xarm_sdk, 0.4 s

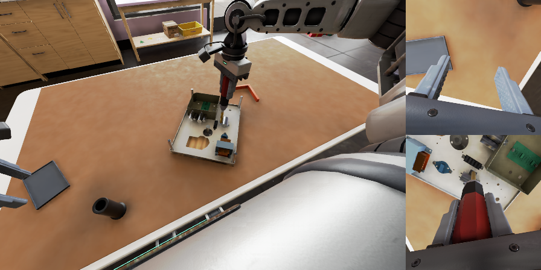R 440 -276 945, 0 2 -100, 100 9 0, 31. L 358 300 932, 0 -1 -100, -100 -9 0, 60. Base. Head -25 54. Camera 106 -31 1253, 53 -25 -81, -42 -91 0
right.set_servo_cartesian([439.7, -275.6, 945.1, 180.0, -1.1, 95.1])
right.set_gripper_position(238)
left.set_servo_cartesian([358.2, 299.7, 931.9, -180.0, -0.3, -85.1])
left.set_gripper_position(464)
base.move(0.0, 0.0, 0.0)
head.move(-25.1, 54.1)

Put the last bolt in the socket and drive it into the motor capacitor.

right.set_servo_cartesian([440.0, -274.8, 936.4, 180.0, -1.1, 95.1])
right.set_gripper_position(2)
left.set_servo_cartesian([358.0, 299.8, 932.0, -180.0, -0.3, -85.1])
base.move(0.1, 0.0, 0.0)
head.move(-24.9, 54.1)
